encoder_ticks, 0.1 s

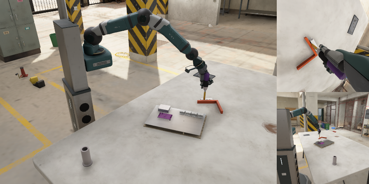R joints 39 65 69 8 -106, 620 -493 145, 12 -84 -53, 63 48 -61, 0, tips 71 93 78, 22 50 86, 5 42 73. Torso joints 716. Base. Camera -382 -1406 815, 41 78 -48, 87 -49 -4
2486,2784,2832,2143,844,0,71,93,78,22,50,86,5,42,73,716,0,0,2048

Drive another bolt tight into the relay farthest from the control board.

2487,2787,2823,2150,843,0,64,96,79,22,48,80,5,44,67,716,0,0,2048
